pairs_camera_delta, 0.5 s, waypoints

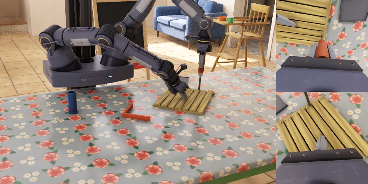R 240 22 1796, 49 58 65, 62 29 -73, 0. L 343 -147 1874, -3 93 36, 32 -34 89, 34. Base. Camera 1446, 2 -93 -36

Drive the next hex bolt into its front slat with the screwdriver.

R: position x=-1 y=+4 z=+2 rotation rx=-0.1 ry=-0.3 rz=+0.4 | L: position x=-1 y=+6 z=+2 rotation rx=-0.3 ry=+0.1 rz=-0.1 grip=-34 | base forward=+0 left=+0 turn_left=+0.0
